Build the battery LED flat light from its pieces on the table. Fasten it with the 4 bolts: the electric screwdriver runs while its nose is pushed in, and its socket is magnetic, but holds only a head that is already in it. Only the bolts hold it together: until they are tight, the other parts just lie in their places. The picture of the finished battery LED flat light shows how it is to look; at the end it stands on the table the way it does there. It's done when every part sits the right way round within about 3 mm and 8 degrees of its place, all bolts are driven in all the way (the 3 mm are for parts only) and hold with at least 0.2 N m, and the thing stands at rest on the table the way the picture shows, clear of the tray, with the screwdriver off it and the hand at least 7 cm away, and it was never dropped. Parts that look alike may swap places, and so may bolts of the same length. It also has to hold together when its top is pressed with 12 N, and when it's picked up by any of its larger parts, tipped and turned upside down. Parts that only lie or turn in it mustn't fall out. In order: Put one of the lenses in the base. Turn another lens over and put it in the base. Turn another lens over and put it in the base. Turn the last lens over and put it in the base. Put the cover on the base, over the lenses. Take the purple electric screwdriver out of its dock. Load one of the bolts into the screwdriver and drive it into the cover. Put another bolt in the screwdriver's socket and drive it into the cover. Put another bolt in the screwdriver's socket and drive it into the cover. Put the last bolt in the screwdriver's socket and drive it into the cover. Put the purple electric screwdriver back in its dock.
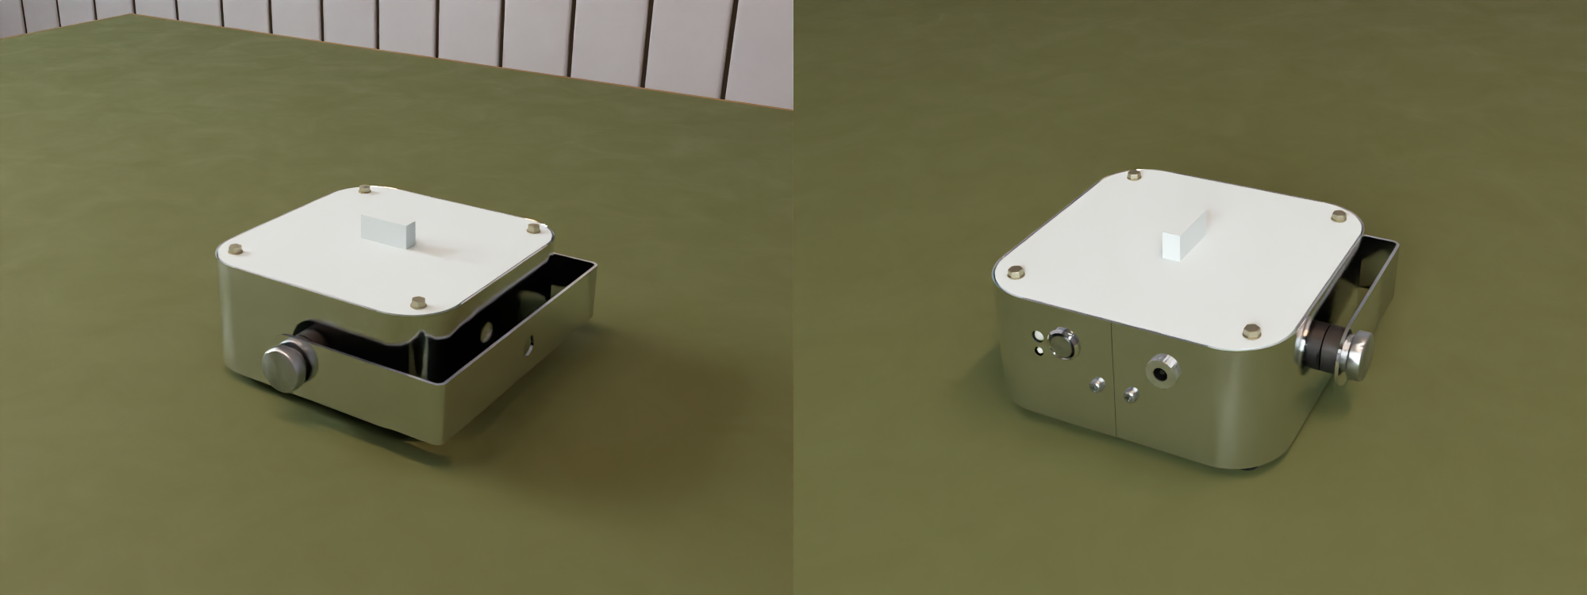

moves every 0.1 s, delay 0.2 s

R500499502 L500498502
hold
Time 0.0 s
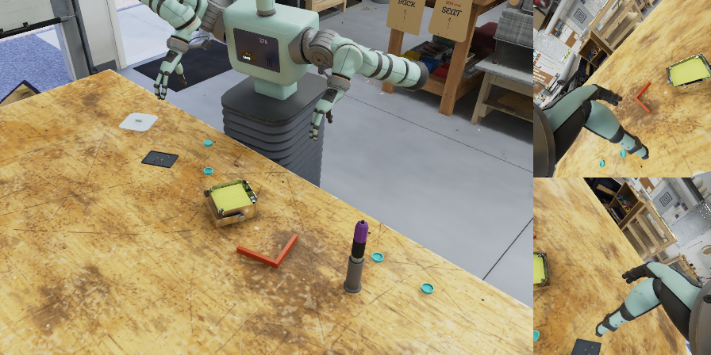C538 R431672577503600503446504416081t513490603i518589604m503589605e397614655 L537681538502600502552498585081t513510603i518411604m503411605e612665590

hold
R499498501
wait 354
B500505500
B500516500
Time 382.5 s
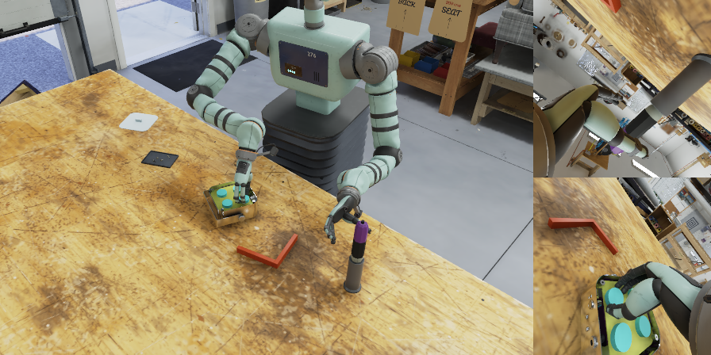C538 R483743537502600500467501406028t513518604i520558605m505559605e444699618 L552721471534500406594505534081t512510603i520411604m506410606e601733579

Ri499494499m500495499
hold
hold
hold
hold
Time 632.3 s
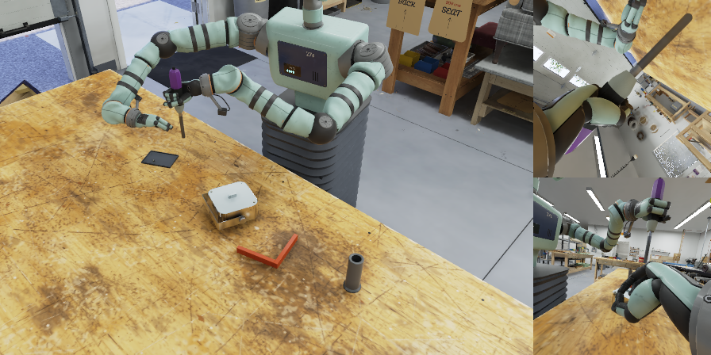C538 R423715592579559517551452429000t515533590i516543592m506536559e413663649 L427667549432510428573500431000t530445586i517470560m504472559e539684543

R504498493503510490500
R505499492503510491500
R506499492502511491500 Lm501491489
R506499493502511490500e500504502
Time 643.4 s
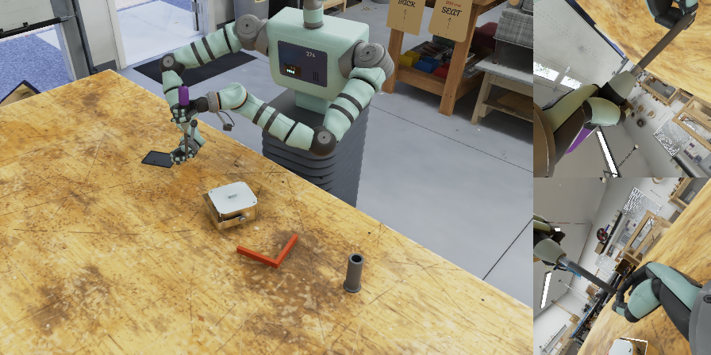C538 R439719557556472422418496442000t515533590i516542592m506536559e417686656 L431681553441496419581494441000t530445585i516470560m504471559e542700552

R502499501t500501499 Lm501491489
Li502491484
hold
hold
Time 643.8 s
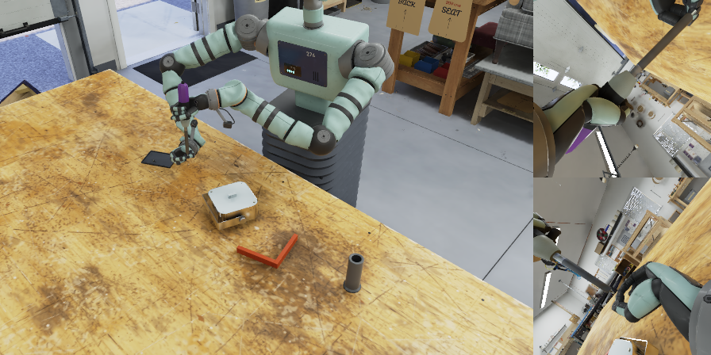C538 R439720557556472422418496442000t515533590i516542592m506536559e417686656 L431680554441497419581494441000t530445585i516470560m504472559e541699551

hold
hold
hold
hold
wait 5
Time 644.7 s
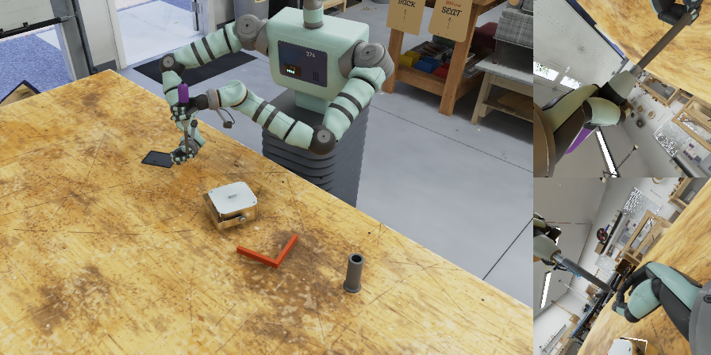C538 R439720557556472422418496442000t515533590i516542592m506536559e417686656 L431680554441497419581494441000t530445585i517470560m505472559e541699551

hold
hold
hold
Lt498492495
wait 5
Lm499490489
hold
hold
hold
hold
Lm500490489
Li501491483
hold
Lm501490489
hold
hold
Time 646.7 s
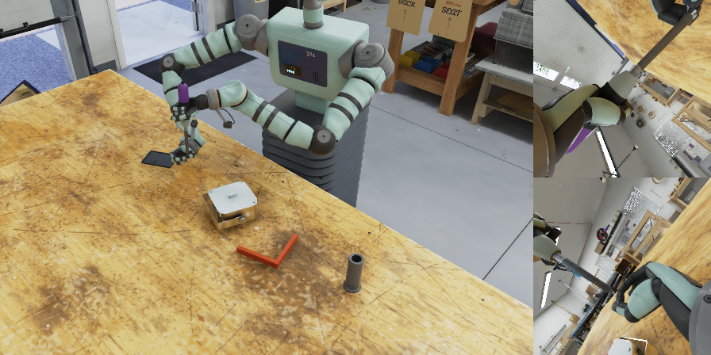C538 R439720557556472422418496442000t515533590i516542592m506536559e417686656 L431680554441497419581494441000t530445585i516470560m504471559e541699551

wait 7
Li502491483
hold
Rt501500500i500500499 L504495501
Rt500497500i499505500m500500502 L507492500
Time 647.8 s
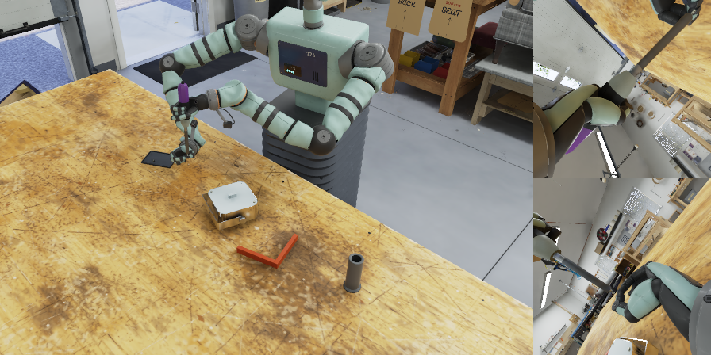C538 R439720557556472422418496442000t515533590i516542592m506536559e417686656 L431680554441497419581494441000t530445585i516470560m505471559e541699551

Rt500494500i499509500 L520499496502500500500
L535509492503500499500
R500500503m500500502 L543514490503500499500
R497502508 L544516491503499499500
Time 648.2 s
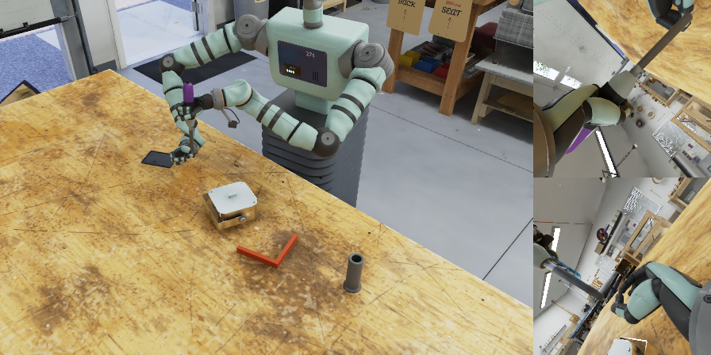C538 R439720557556472422418496442000t515530590i515548591m506536561e417686656 L437680552441498419581495441000t530445585i517470560m505471559e544700550

R492502512503498504500i500501500 L542517493504499499500
R488501515506496509500 L540517493504499499500m499490490
R489499515509494514500 L540517492503499499500
R491497513512492518500 L541518491503500499500
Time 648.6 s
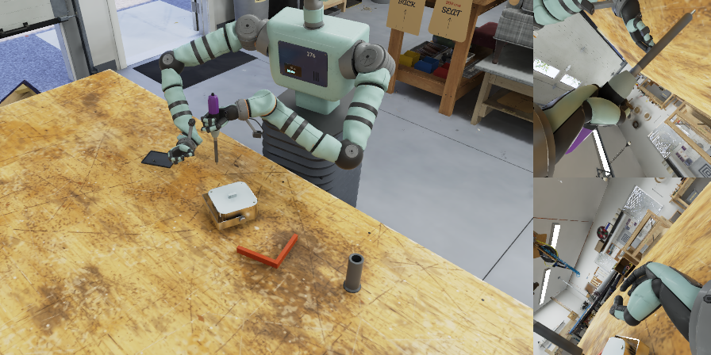C538 R437721561559477423420494440004t515527590i515551592m506536562e416685658 L455688548441503419581496441000t530445585i517470560m505471559e561708546

R493496512513491519500 L534517492503500499500
R493496511513490519500 L522515494
R492496512513490519500 L511514496
R492496512513491519500 L504514499m501491489
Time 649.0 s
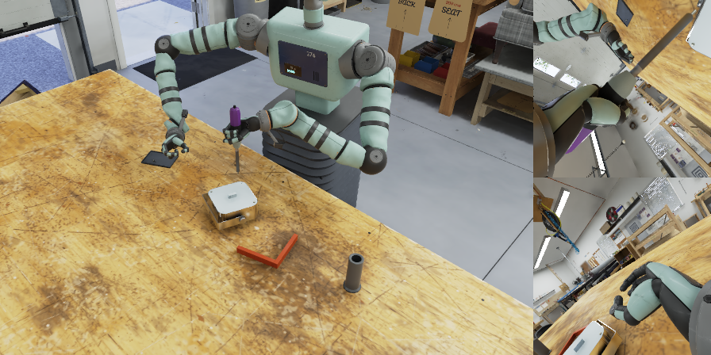C538 R433722567570507429430487430004t515527590i515552592m506536562e412673664 L470696545441507420580497441000t530445585i517470560m504471559e579712545

R493496512512492517500e499472505 L501510501
R494496511510493515500 L501506502
R497497507506495509500
hold
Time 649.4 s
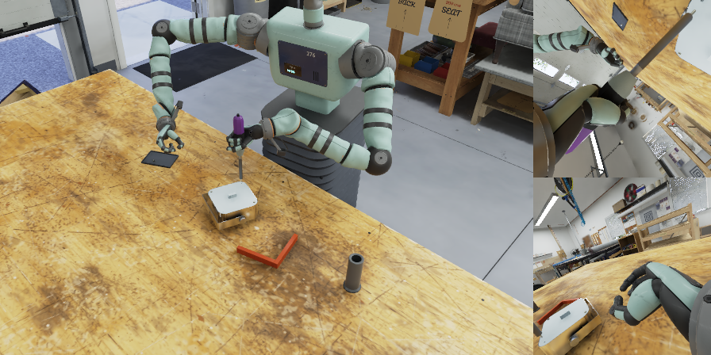C538 R430723573572539442444484419004t515527590i515552592m506536562e411661669 L471702544441507419581497441000t530445585i517470560m505471559e584714547

R501498500
R501498500500500501500 L501498500
hold
R502498500500500500500
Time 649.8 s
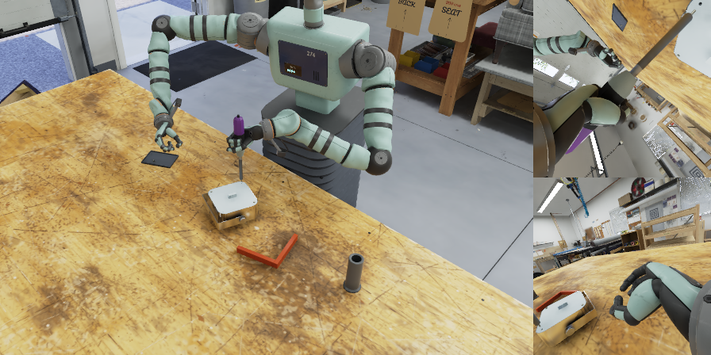C538 R429723574572545446447485417004t515527590i515552592m506536562e411657669 L471702544441507419581497441000t530445585i517470560m505471559e584715547

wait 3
Li501491484
hold
hold
Lm500491489
hold
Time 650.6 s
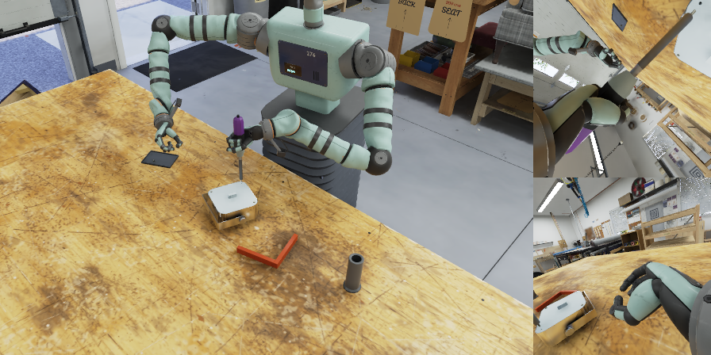C538 R429723574571545446447485417004t515527590i515552592m506536562e411657669 L471702544441507419581497441000t530445585i516470560m505471559e584715547

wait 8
Lm499490489
hold
hold
R501498501 Li502491484
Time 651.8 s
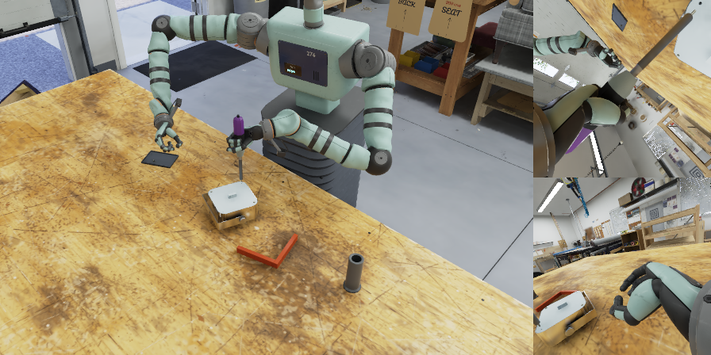C538 R429723574571545446447485417004t515527590i515552592m506536562e411657669 L471702544441507419581497441000t530445585i516470560m504471559e584715547

hold
Lm501491489
L502499501
L501502502
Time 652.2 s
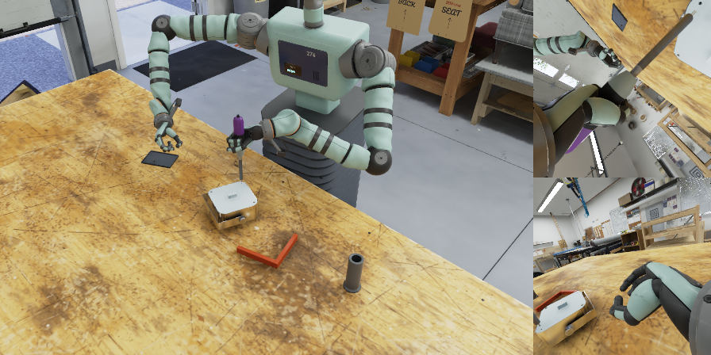C538 R429723574571545446447485417004t515527590i515552592m506536562e411657670 L471702544441507419581497441000t530445585i516470560m504471559e584715547

L501504502
hold
hold
Lt499493495
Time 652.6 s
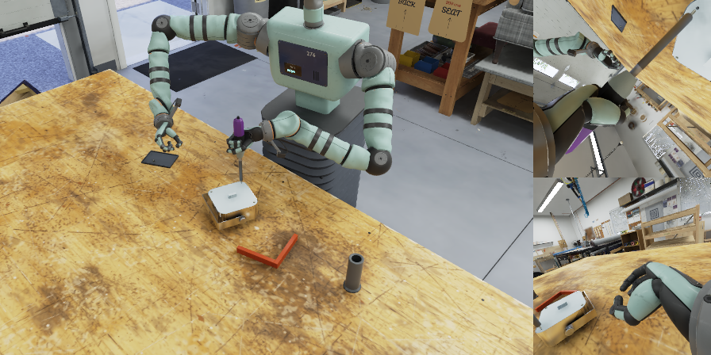C538 R429723574571545446447485417004t515527590i515552592m506536562e411657670 L471704545441507419581497441000t530445585i517470560m505471559e584716548

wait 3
L501499501
L501501501
L502501500
L502501500
hold
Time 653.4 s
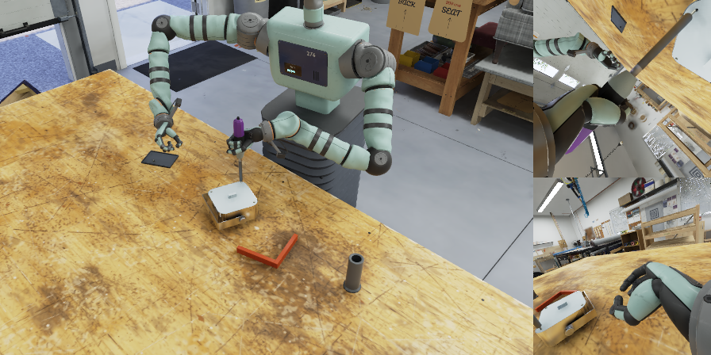C538 R429723574571545446447485417004t515527590i515552592m506536562e411657670 L471705545441507419581497441000t531445585i517470560m505472559e584716549

L501501500
Lm500490490
Lt498493496
hold
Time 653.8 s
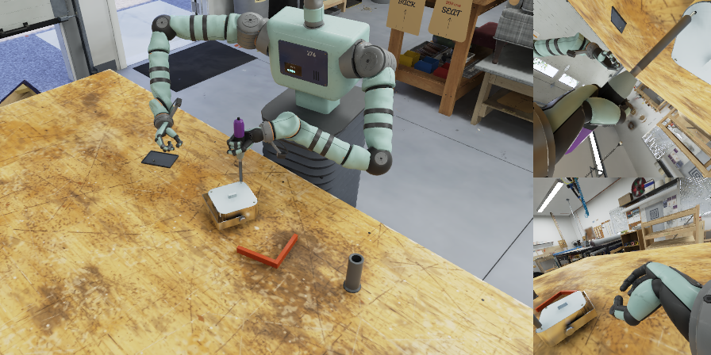C538 R429723574571545446447485417004t515527590i515552592m506536562e411657669 L471705545441507419581497441000t531445585i517470560m505472559e584716549

hold
Lt497492495
hold
hold
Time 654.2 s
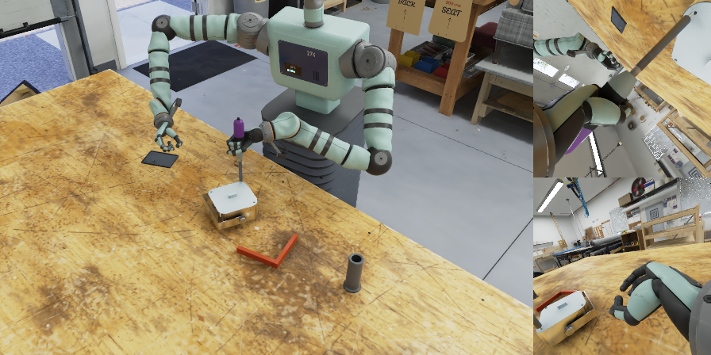C538 R429723574571545446447485417004t515527590i515552592m506536562e411657669 L471705545441508419581498441000t531445585i517470560m505471559e584716549

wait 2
L501498501i501491483
L502496501
L503496500
hold
L502497500
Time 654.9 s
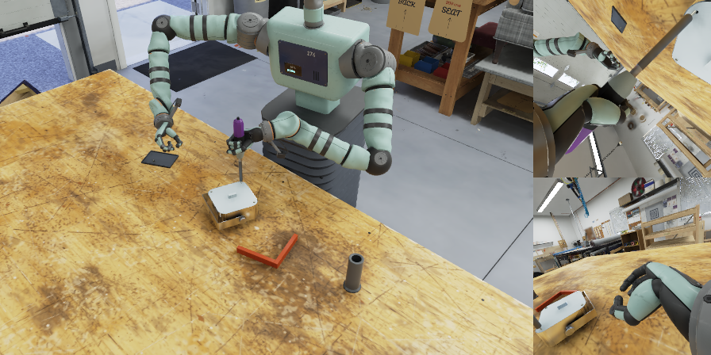C538 R429723574571545446447485417004t515527590i515552592m506536562e411657669 L471705545441508419581497441000t530445585i516470560m505471559e584716549

hold
L501499500m500491489
L501501500
L501502500
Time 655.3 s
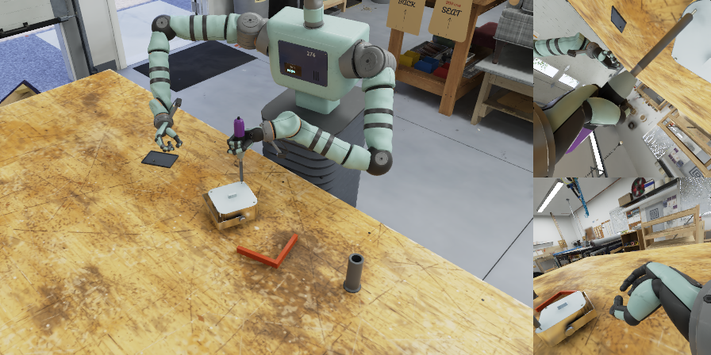C538 R429723574571545446447485417004t515527590i515552592m506536562e411657670 L471704545441507419581497441000t530445585i516470560m505471559e585716548

L502502500
hold
hold
hold
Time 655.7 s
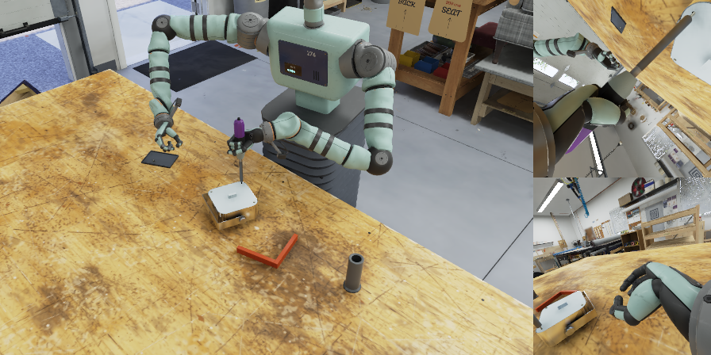C538 R429723574571545446447485417004t515527590i515552592m506536562e411657669 L471705545441507419581497441000t530445586i516470560m504471559e585716549

hold
hold
L501498501
hold
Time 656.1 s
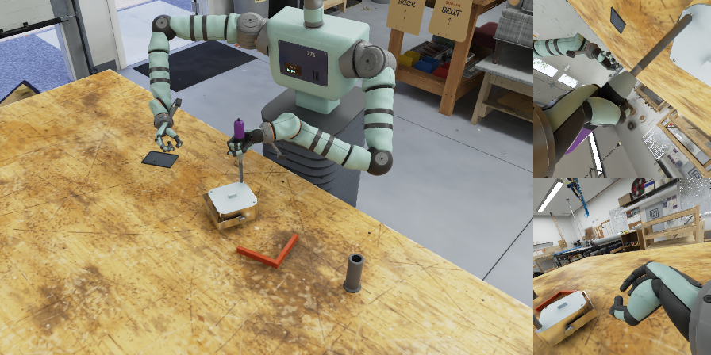C538 R429723574571545446447485417004t515527590i515552592m506536562e411657669 L471706544441508419581497441000t530445585i516470560m504472559e585716549

hold
Li502491484
hold
L502496500
L502494500
L501494500
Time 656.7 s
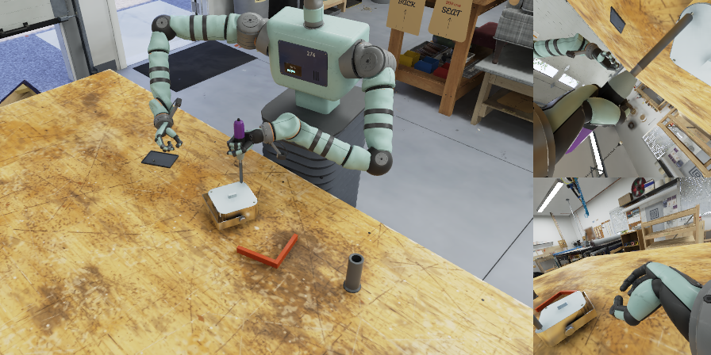C538 R429723574571545446447485417004t515527590i515552592m506536562e411657670 L471706545441507419581497441000t530445586i516470560m505471559e585716549

hold
L501498501
hold
L501499501
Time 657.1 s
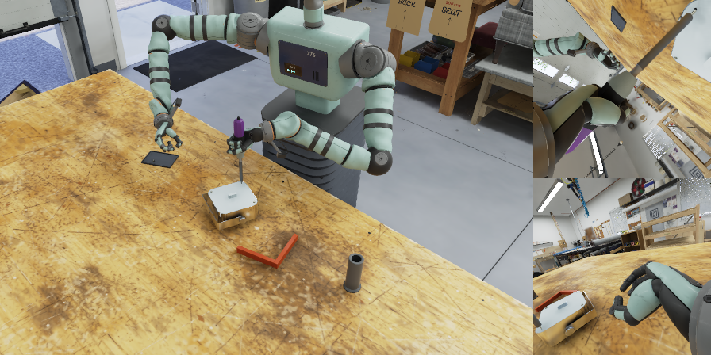C538 R429723574571545446447485417004t515527590i515552592m506536562e411657670 L471704544441507419581497441000t530445585i517470560m505471559e585716548

L501500501
L502501500
L502501500
hold
hold
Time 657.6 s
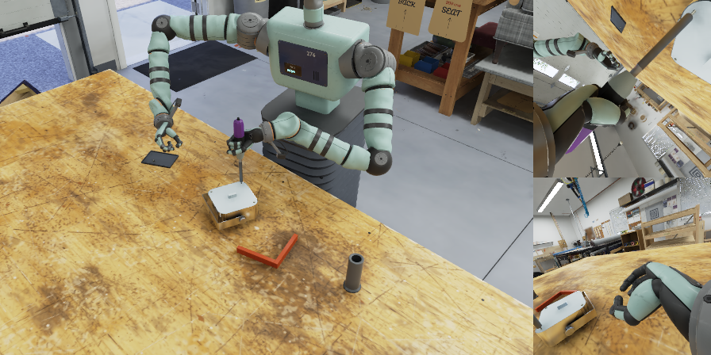C538 R429723574571545446447485417004t515527590i515552592m506536562e411657670 L471705545441507419581497441000t530445585i517470560m505471559e585716549

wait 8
Li502491483
hold
Lt499493495
hold
hold
hold
hold
hold
Lm500490490
hold
hold
Li501491483
hold
hold
Lt498493496
hold
hold
Lt497492495
hold
Lm500491489
hold
hold
hold
hold
hold
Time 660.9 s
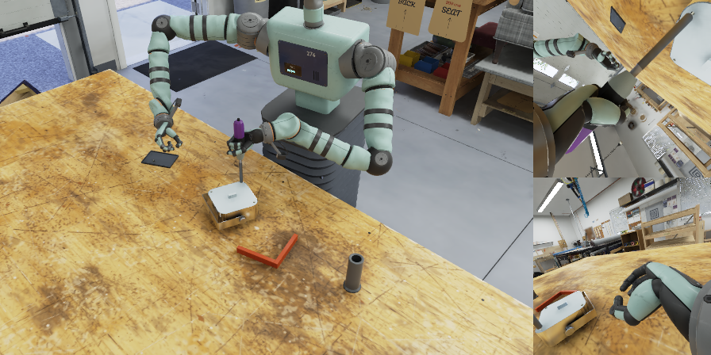C538 R429723574571545446447485417004t515527590i515552592m506536562e411657670 L471706545441507419581497441000t530445585i517470560m505471559e585716549

hold
hold
hold
hold
hold
hold
hold
Li502491484
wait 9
Lt498493495
Lm501491489
hold
hold
hold
hold
Lt499493496
hold
Lm500491489
hold
Li501491484
hold
Lm499490489
hold
hold
hold
Lt498492495
hold
hold
hold
Lm501490489
Lt497492495
R501499501500500501500
R495502507503500504500 L502499501
R488505515507500509500 L502500501
R483508521511501514500 L502500500
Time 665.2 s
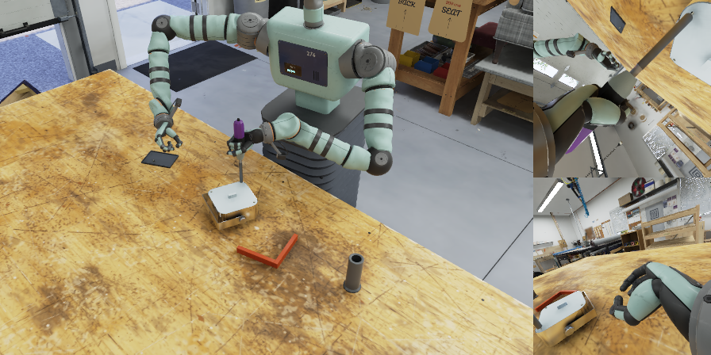C538 R429723574571545446447484417004t515527590i515552592m506536562e411657670 L471706545441507419581497441000t530445586i516470560m505471559e585716549

R481509524513501518500 L502501500
R481508523514500519500 L502502500t498493495
R483506520515501519500 L502502501
R487503516514500517500e503502520 L501502500m500490490
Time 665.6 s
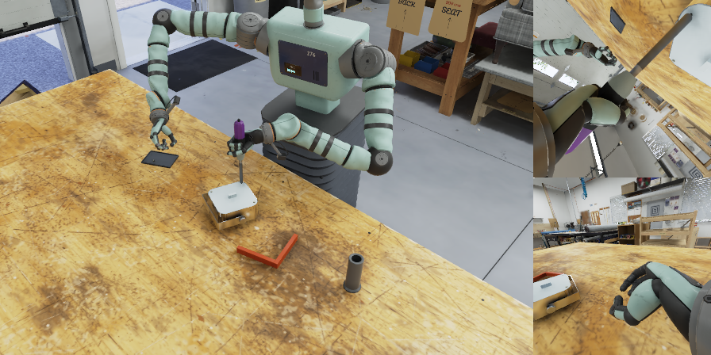C538 R421728583560565454449487415004t515527590i515552592m506536562e412652676 L471706545441507419581498441000t530445586i516470560m505471559e585717549

R490500514513500515500 L501502500e499503501
R488501513512501517500 L501502500
R485503517513501519500 L501500501i502491483
R485511520514501519500
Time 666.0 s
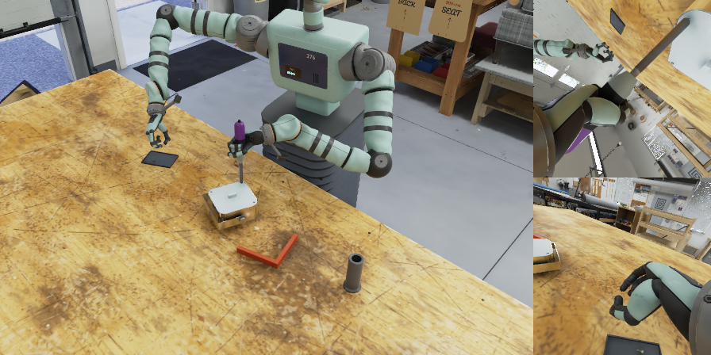C538 R414732591541586470451493413004t515527590i515552592m506536562e414653685 L471707545441508419581498441000t530445585i516470560m505471559e585718549

R484514520514501518500
R483520519513501516500 L501502500
R485526518510500513500 L500502500
R490526514507500509500 L500502501
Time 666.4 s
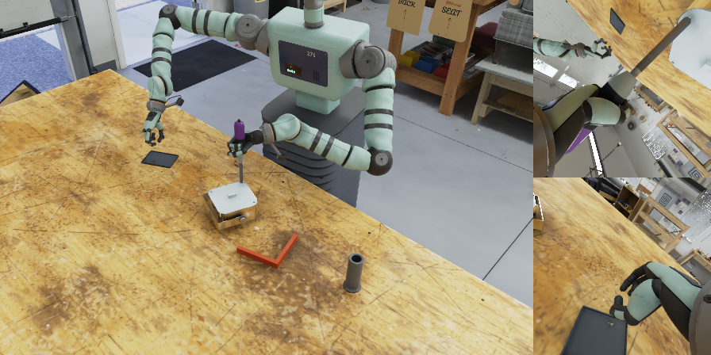C538 R405737600515598489451497413004t515527590i515552592m506536562e415654689 L471707545441508419581497441000t530445585i516470560m505471559e585717549

R496521507 L501502501m500491489
R500513502
R502505500
hold
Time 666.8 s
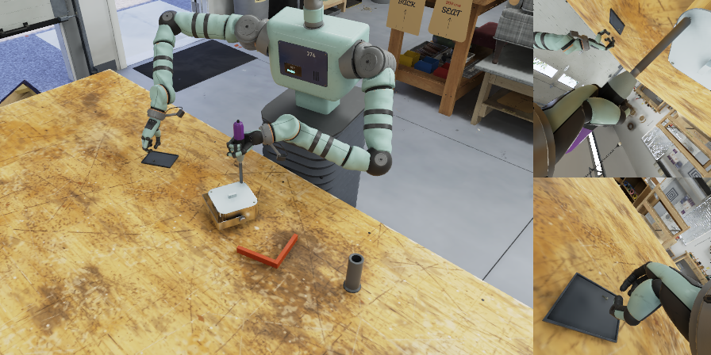C538 R399748607502600500451501413004t515527590i515552592m506536562e414660688 L471707545441508419581497441000t530445585i516470560m505471559e585717549

hold
L501502500
hold
hold
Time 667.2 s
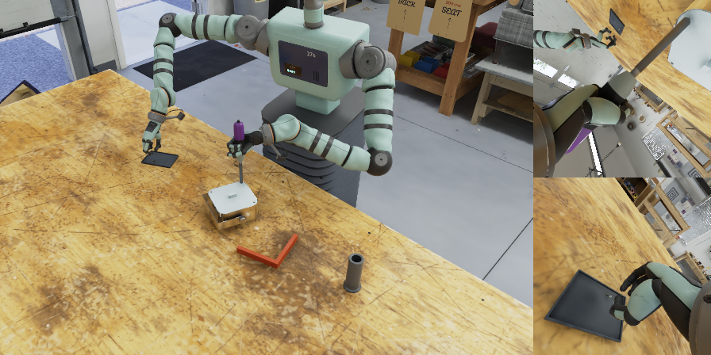C538 R400750607502600500451501413004t515527590i515552592m506536562e414661687 L471707545441508419581497441000t530445585i516470560m504471559e585717549

hold
hold
L501502501
hold
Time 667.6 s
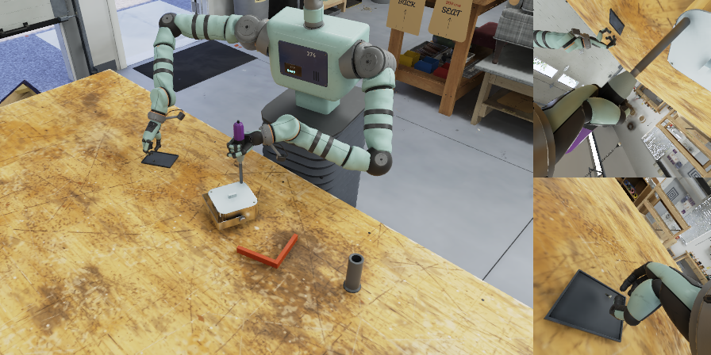C538 R400750607502600500451501413004t515527590i515552592m506536562e414661687 L471708545441508419581497441000t530445585i516470560m504471559e585717549

L502502500
hold
L502502500
hold
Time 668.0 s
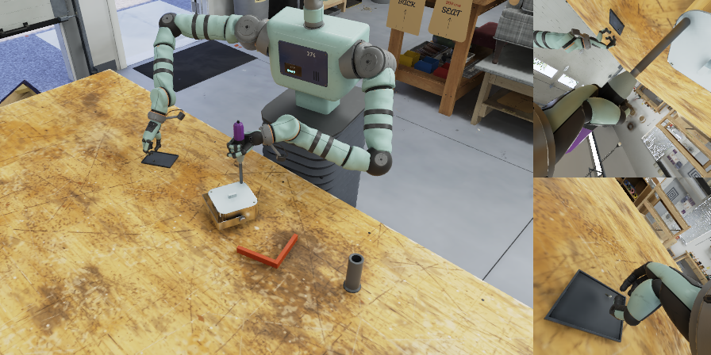C538 R400750607502600500451501413004t515527590i515552592m506536562e414661687 L471708545441508419581497441000t530445585i516470560m504471559e585717550

L501502501
hold
hold
L501503500t499492495
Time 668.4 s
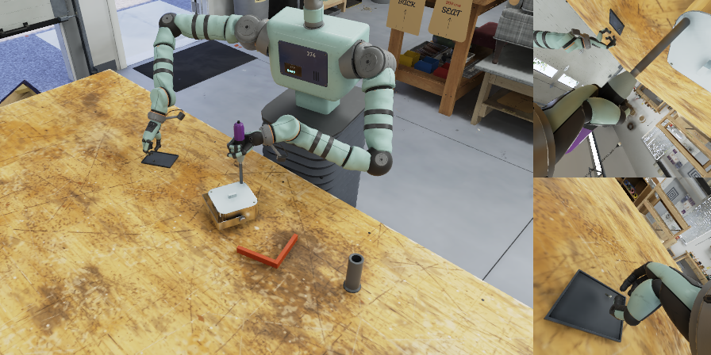C538 R400750607502600500451501413004t515527590i515552592m506536562e414661687 L471708545441508419581497441000t530445585i516470560m504472559e585718550

hold
L502503500
Li502491484
hold
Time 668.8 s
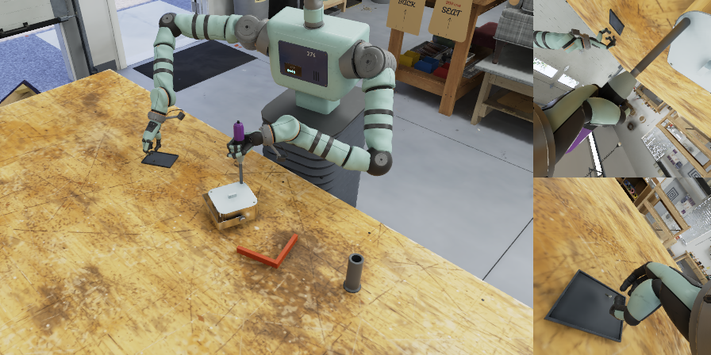C538 R400750607502600500451501413004t515527590i515552592m506536562e414661687 L471708545441508420581497441000t530445585i516470560m504472559e585718550

hold
hold
hold
Lm501490490
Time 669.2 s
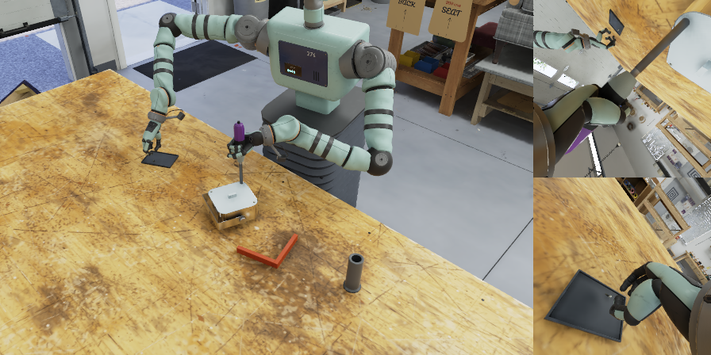C538 R400750607502600500451501413004t515527590i515552592m506536562e414661687 L471708545442508419581497441000t531445585i517471559m504472559e585718550

hold
hold
Lm500490490
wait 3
Lt498493496
hold
hold
Lt497493495
hold
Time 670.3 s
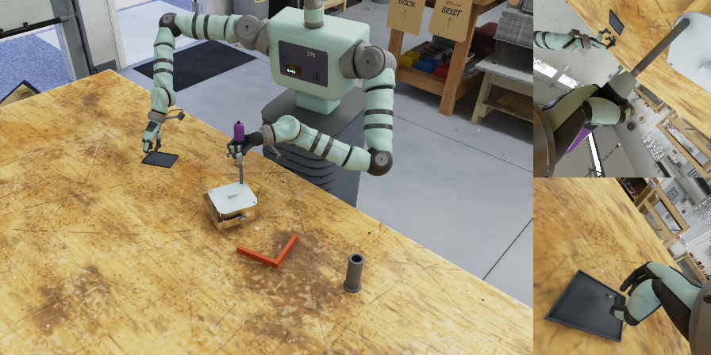C538 R400750607502600500451501413004t515527590i515552592m506536562e414661687 L471708545441508420581497441000t531445586i517470560m505471559e585717550

hold
hold
hold
hold
hold
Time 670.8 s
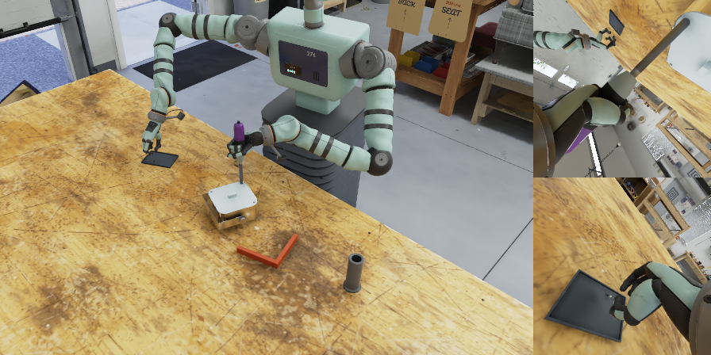C538 R400750607502600500451501413004t515527590i515552592m506536562e414661687 L471708545441508420581497441000t530445585i517470560m505471559e585718550

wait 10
Li501491484
hold
hold
hold
Lt499492495i502491484
hold
hold
hold
hold
hold
hold
hold
Lt498492495
hold
hold
hold
hold
hold
hold
hold
hold
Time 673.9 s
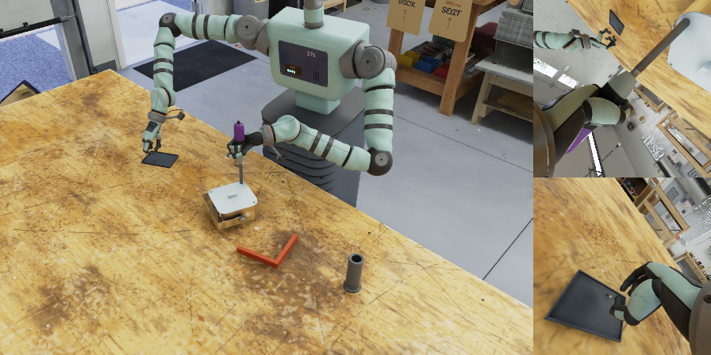C538 R400750607502600500451501413004t515527590i515552592m506536562e414661687 L471708545441508420581497441000t530445586i516470560m505471559e585718550

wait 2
R501499500
R501501499 L501501501
R501504498500501501500 L501499501
R501507497 L501496501
R502509496500502500500 L501493501
R503510496500503500500 L501487502
